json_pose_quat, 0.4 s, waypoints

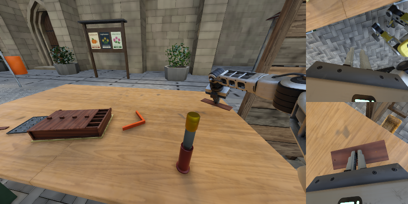R 523 -635 853, 16 -51 -85, -95 -31 0, 7. L 328 303 1032, 0 0 -100, -87 -50 0, 19. Base. Head -22 26. Camera 125 -34 1140, 83 -33 -44, -37 -93 0
{"right": {"position": [0.523, -0.635, 0.853], "rotation": [0.164, 0.778, -0.565, 0.222], "gripper": 0.007}, "left": {"position": [0.328, 0.303, 1.032], "rotation": [0.000, -0.866, 0.499, 0.002], "gripper": 0.019}, "base": [0.000, 0.000, 0.000], "head": [-0.380, 0.459]}

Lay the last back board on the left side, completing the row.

{"right": {"position": [0.553, -0.597, 0.893], "rotation": [0.113, 0.881, -0.384, 0.251], "gripper": 0.000}, "left": {"position": [0.329, 0.303, 1.032]}, "head": [-0.378, 0.459]}
